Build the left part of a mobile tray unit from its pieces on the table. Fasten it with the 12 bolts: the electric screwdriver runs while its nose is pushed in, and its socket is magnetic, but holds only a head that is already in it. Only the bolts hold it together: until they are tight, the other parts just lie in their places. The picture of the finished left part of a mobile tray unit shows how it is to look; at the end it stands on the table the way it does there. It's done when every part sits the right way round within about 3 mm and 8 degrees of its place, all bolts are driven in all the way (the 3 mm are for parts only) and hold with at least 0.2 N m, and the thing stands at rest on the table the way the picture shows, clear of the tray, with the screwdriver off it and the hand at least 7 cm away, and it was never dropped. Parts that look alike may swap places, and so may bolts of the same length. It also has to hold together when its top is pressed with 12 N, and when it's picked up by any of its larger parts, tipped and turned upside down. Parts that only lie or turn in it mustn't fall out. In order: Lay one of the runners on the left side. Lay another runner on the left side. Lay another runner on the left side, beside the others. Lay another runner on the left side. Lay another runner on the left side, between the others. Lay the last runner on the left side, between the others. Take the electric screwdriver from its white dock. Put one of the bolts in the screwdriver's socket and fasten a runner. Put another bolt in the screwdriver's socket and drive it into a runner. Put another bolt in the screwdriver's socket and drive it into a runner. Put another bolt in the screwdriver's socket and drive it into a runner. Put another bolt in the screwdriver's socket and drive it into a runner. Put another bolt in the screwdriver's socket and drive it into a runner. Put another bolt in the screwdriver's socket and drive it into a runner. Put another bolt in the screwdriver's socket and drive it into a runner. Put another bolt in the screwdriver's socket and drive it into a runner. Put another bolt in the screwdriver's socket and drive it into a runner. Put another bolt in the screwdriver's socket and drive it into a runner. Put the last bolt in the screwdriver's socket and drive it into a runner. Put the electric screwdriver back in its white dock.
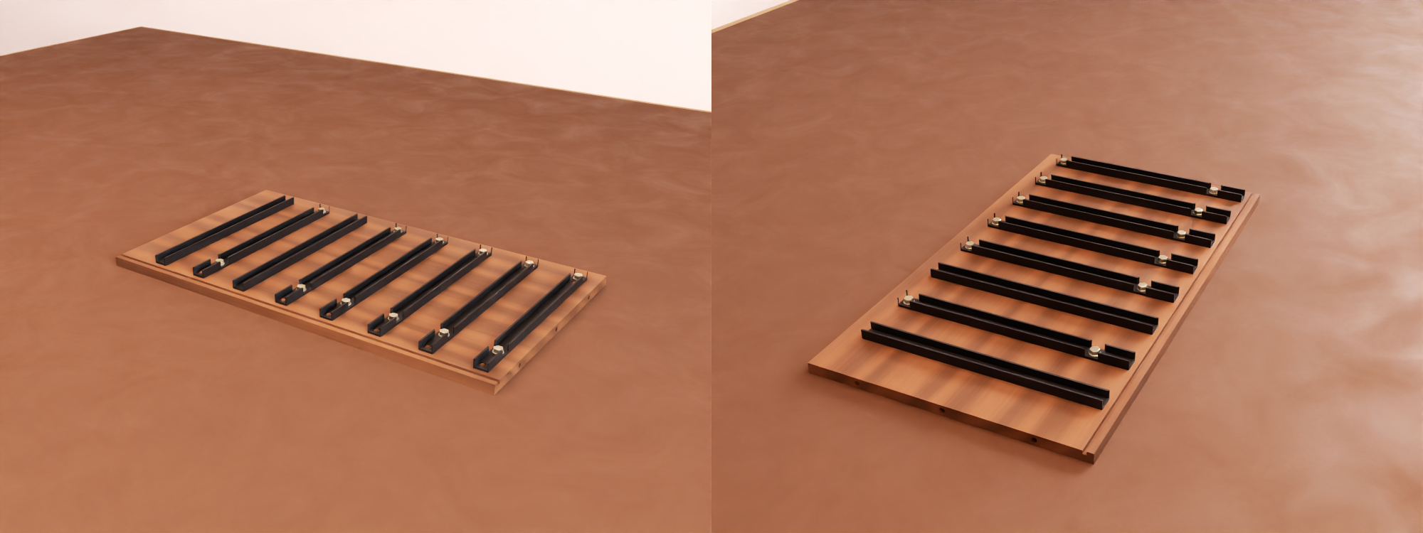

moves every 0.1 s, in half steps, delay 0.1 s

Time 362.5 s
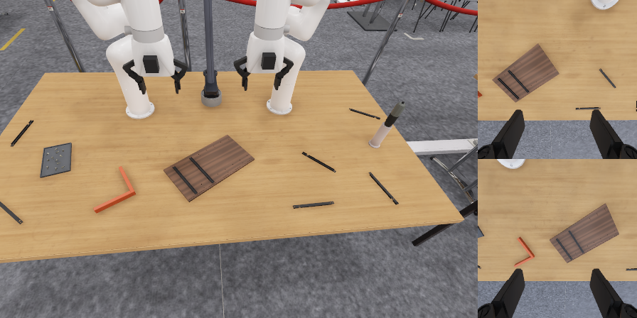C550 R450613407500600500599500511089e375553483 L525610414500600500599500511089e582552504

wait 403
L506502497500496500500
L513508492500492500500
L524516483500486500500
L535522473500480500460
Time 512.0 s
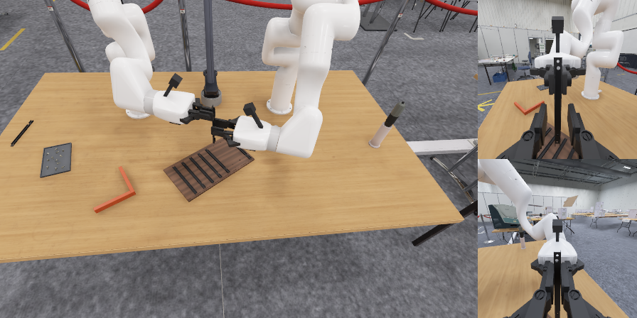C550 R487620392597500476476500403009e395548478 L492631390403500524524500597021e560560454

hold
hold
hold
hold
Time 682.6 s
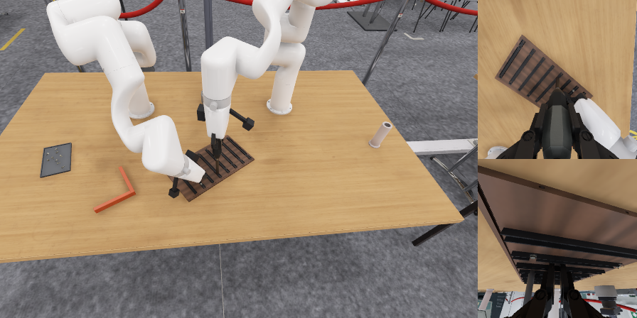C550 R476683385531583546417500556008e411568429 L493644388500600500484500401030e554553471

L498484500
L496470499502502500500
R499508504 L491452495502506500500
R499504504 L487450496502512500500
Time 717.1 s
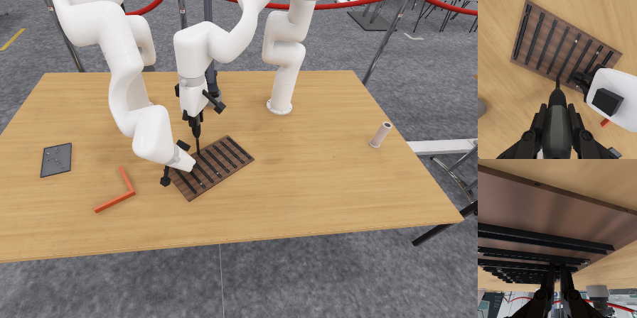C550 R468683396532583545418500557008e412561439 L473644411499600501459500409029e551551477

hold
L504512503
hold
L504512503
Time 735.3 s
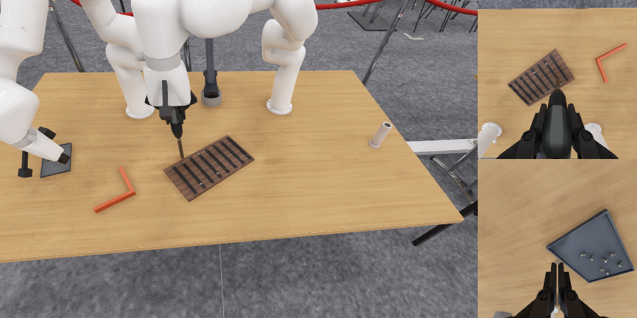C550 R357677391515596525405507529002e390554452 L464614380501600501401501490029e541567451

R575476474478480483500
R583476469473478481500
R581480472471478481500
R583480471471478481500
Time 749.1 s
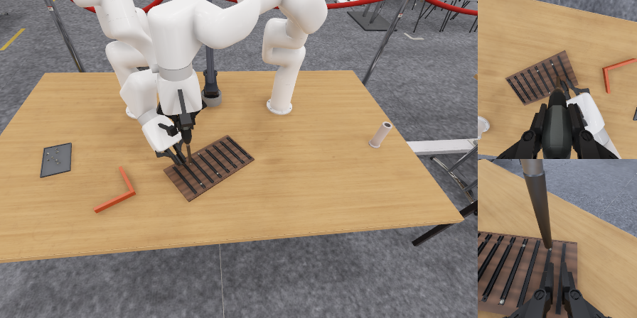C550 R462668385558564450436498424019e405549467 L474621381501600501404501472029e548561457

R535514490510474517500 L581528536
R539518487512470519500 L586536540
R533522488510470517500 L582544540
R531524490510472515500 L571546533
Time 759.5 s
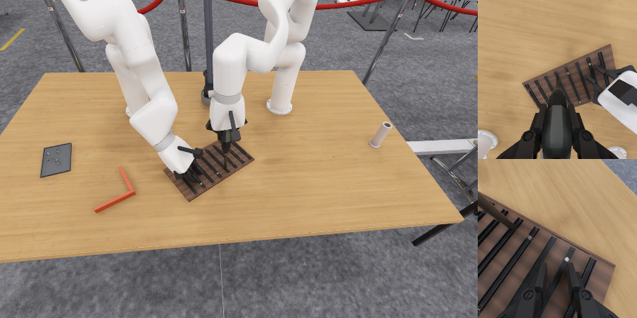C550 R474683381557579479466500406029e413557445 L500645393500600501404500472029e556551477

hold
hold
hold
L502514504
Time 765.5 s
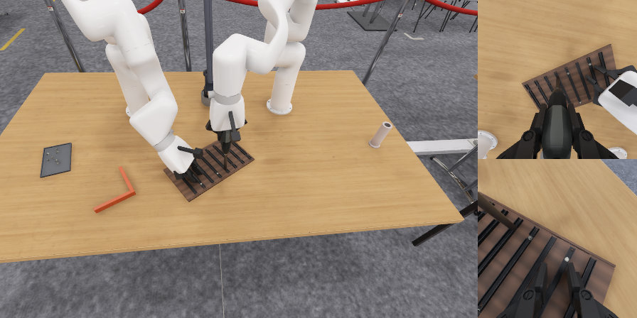C550 R474683381557579479466500406029e413557445 L500645393500600500404500472029e556551477

L500492500
L498482498
L498466496502498500500
R497510506 L493452493502492500500
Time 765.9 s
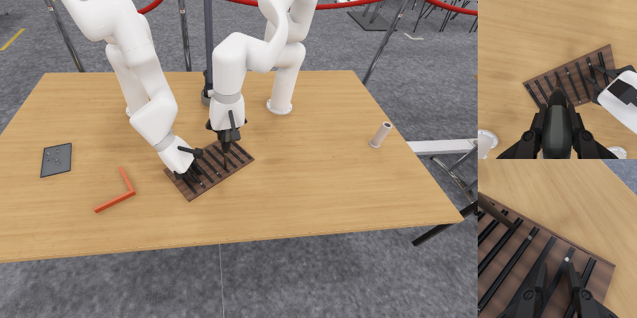C550 R474683381557579479466500406029e413557445 L499643393501600501404501472029e556551478

R497506504 L489454493500488500500
R495494505 L479456493500482500500
R491482505 L472456489500474500500
R478468503 L466460488500468500500
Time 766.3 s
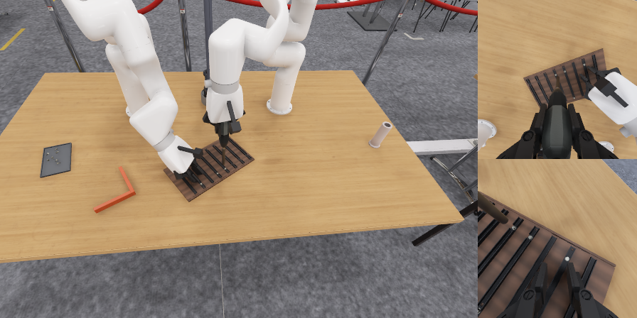C550 R473683382557580480466500406029e412556447 L496633391500600501408501462029e556551477

R460462505500500500481 L462462487500464500500
R433466509 L456464485500464500500
R419472512 L458466483500464500500
R403480512 L458470485500464500500
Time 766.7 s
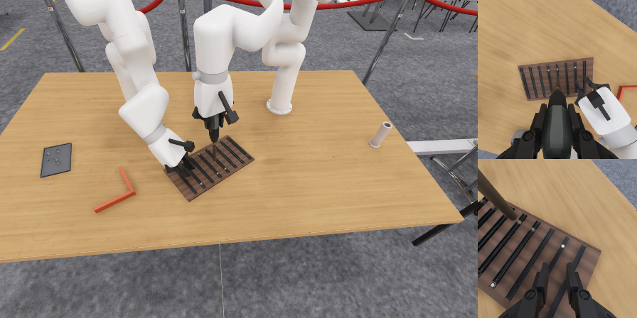C550 R463675383556580479466500406017e407551459 L488625388500600501421501439029e554553470

R394482509 L458470485500462500500
R393482512 L458470485500464500500
R393480516 L458472485500464500500
R389482512500502502500 L456470483500464500500
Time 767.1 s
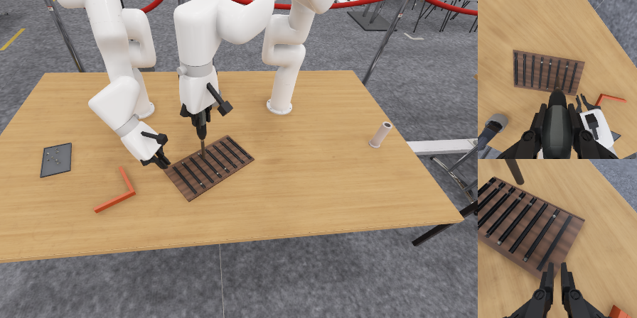C550 R441671386557580479466500406010e401549470 L479619385500600501440501420029e550557463

R380488511502504502500 L452470484500464500500
R389492512504506503500 L456474483500466500500
R389494512505508505500 L458480487500468500500
R391496512505508505500 L466486488500474500500
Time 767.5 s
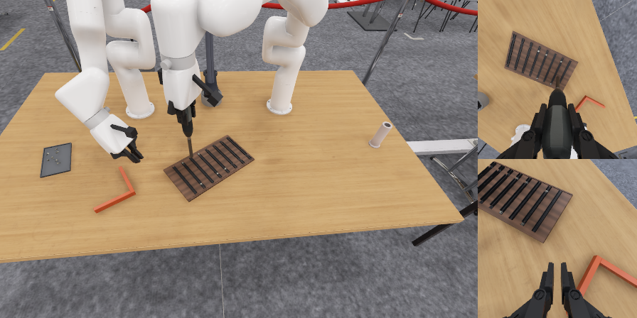C550 R417668389554581478463500407010e399548478 L470614382500600501463501407029e543562456

R389500512505510505500 L473494493500480500500
R390502510503512508500 L485502496500488500500
R389508512505512507500 L492506499500494500500
R389510514505512507500 L498504498
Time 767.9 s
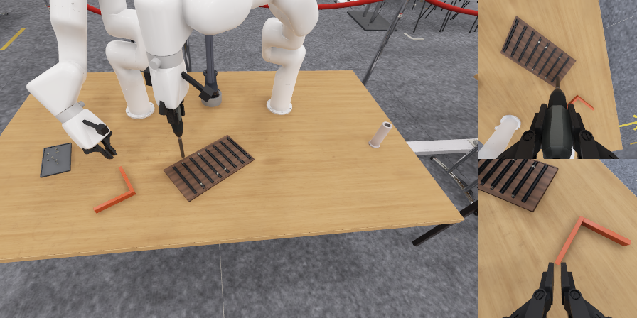C550 R394669392549584476455501410010e397548477 L465613381500600501475501403029e540565453

R385508515505512507500 L498504502
R389508512503512506500 L500502502
R384508511503514506500
R385508513503512508500
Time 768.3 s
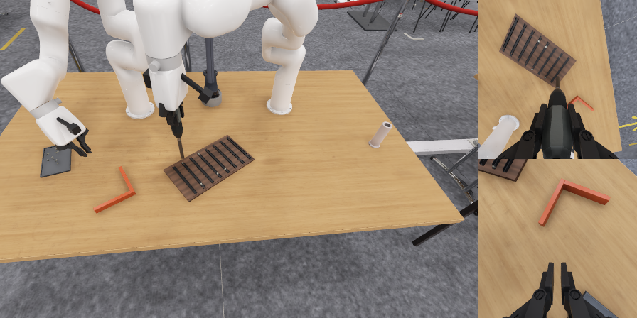C550 R370670394543587474447501415010e393549472 L465614381500600501476501403029e540565453

R387510514503512508500
R393514514503512506500
R412520509502510504500
R434528504502506504500
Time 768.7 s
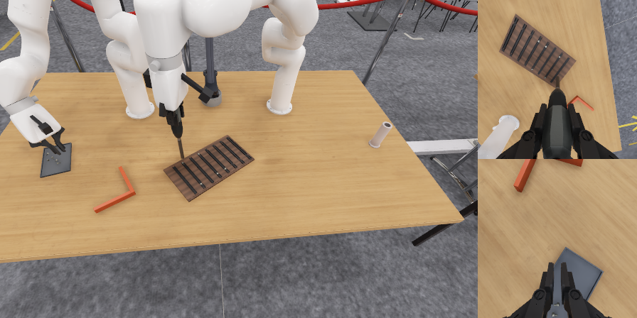C550 R347673397537589473440500420010e387551463 L465614381500600501476501403029e540565454

R454536506502504504500
R478534505
R490528503500502502500
R498522500
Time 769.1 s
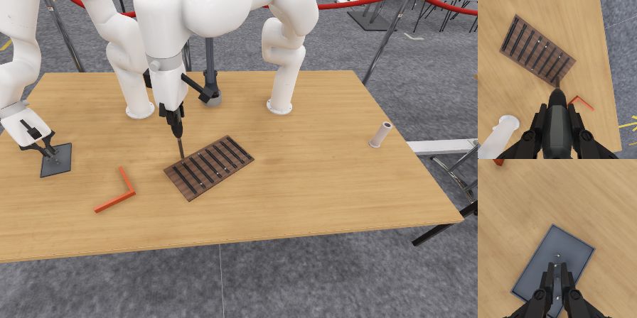C550 R339680398535590473438500421010e382553456 L465614381500600501476501403029e540565453

R498514500
hold
hold
hold
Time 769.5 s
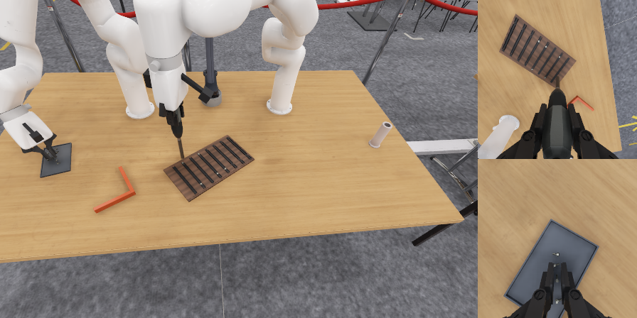C550 R339682399534590473438500421010e382554455 L465614381500600501476501403029e540565453

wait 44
R500502500
R500506502
R502512502
R502510502
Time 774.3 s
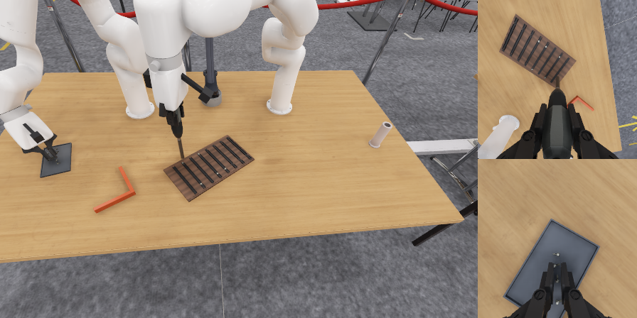C550 R339683399534590473438500421010e381554454 L465614381500600501476501403029e540565453

R500508500
R498506500
R500506500
hold
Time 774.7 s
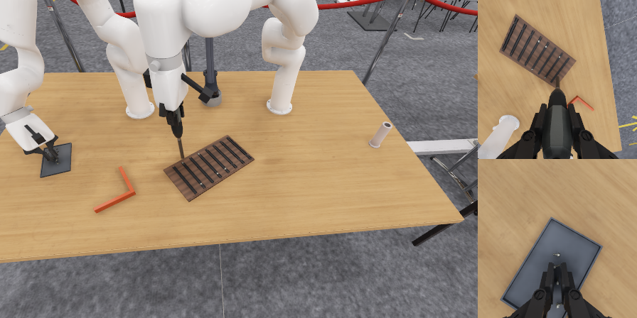C550 R339684399534590473438500421010e381554454 L465614381500600501476501403029e540565453

R502504502500500500495
R502504502500500500495
R502504500500500500495
R500504500500500500494
R500498500
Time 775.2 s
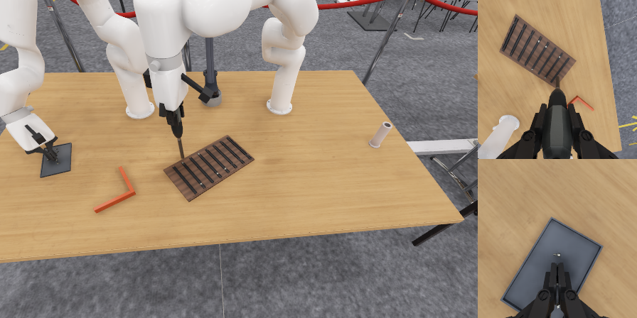C550 R339685399534590473438500422002e381554454 L465614381500600501476501403029e540565453

hold
hold
R500504500
hold
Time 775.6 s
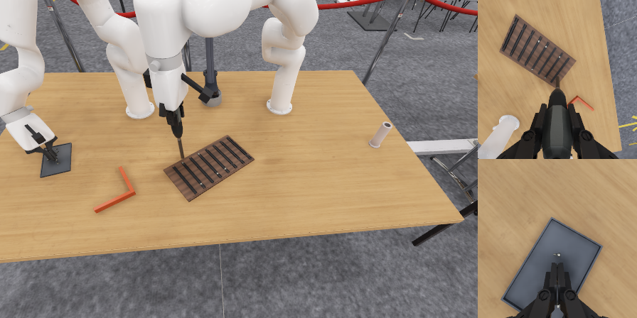C550 R339685399534590473438500422002e381554454 L465614381500600501476501403029e540565453

hold
hold
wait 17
R502500500
R502494500 L500498500500504500500
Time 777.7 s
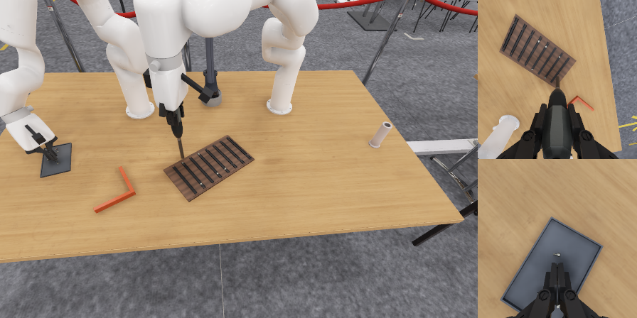C550 R339685399534590473438500422002e381554454 L465614381500600501476501403029e540565453

R506484499 L498496502500510500500
R510476497502502500500 L498494502500516500500
R520470495508504497500 L500492500500524500500
R533464494513508494500 L500492498500530500500
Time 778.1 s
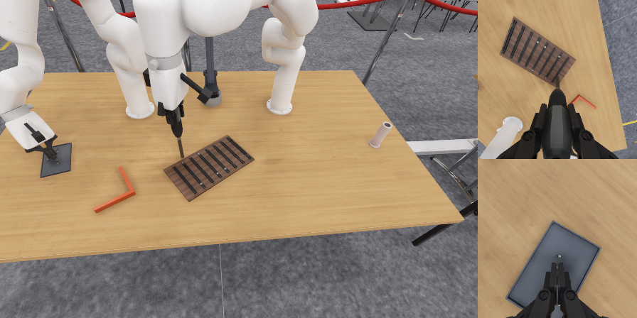C550 R340681399534590474437501422002e383553457 L464614381500600501467501406029e540565453

R547464490517514494500 L500492498500534500500e505506489
R565474488523518491500 L498490500500534500500
R577480484529522490500 L502494498500530500500
R582480479531524490500 L500500500500524502500
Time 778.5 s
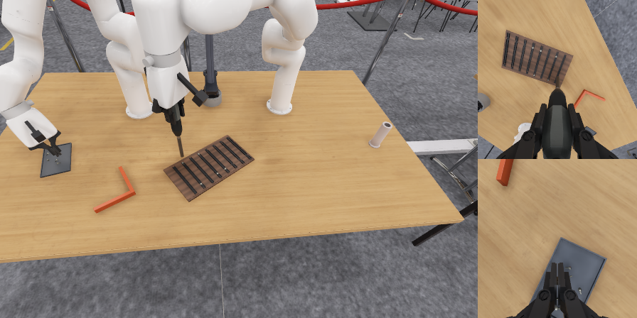C550 R352675397537591483429515431002e389550463 L464612381500600501445501416029e541566452

R584482479531524492500 L502506500500518500500
R586484481531524494500 L500506500500510500500
R590484480532524496500 L498508502
R586488481532524496500 L502508500500502500500
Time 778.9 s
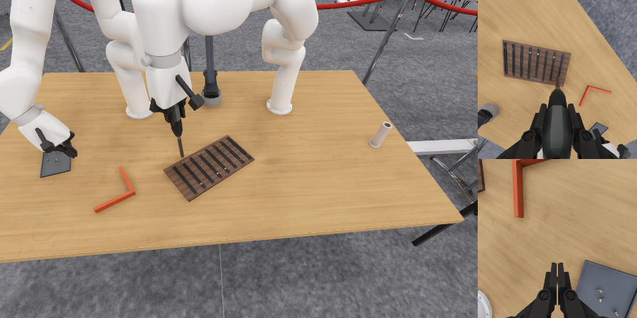C550 R370671392539592497420533450002e392550465 L464614381500600501436501423029e541566451

R584492479532524496500
R582494479532522498500 L500498500
R582492481530522500500
R582486481530524500500
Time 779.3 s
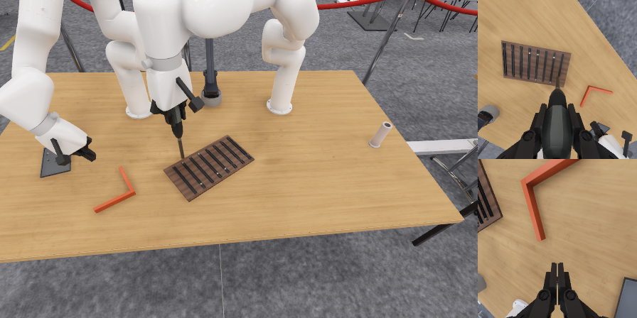C550 R388669388541590511414543473002e394550460 L465614381500600501436501423029e542566452

R583488483533524502500
R584492481533522502500
R587498483533522504500
R584500481533522506500
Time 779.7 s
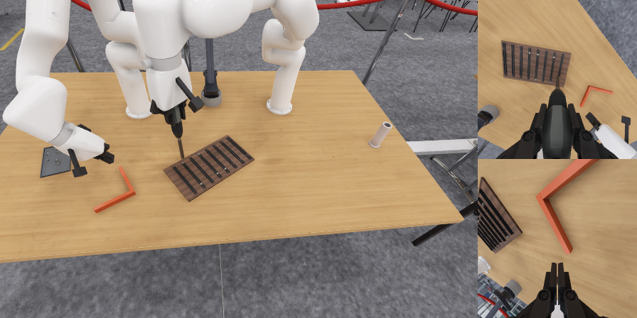C550 R406667384543587525410545499002e396552454 L465615381500600501436501423029e542566452

R582500481533522506500
R580498478531522508500
R580498476531520508500e508524449
R586502477534520510500
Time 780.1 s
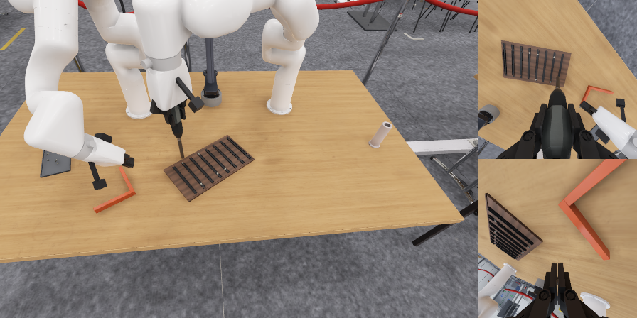C550 R423667380543582538410536523002e399557443 L465614381500600501436501423029e542566452

R584506481534520510500
R584504481532518512500
R581506484530518514500
R581506488530518514500
